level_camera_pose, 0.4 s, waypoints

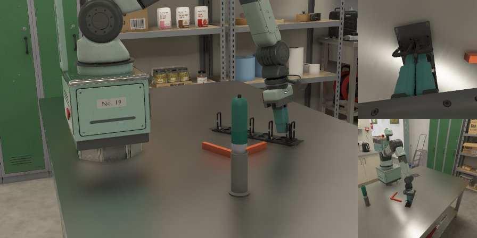R 297 406 1363, 14 99 -10, -64 1 -77, 6. Camera 449, -1 26 97, 100 3 0
R574601591514599490436501423006

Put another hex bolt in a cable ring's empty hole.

R574604590514599490436501423000
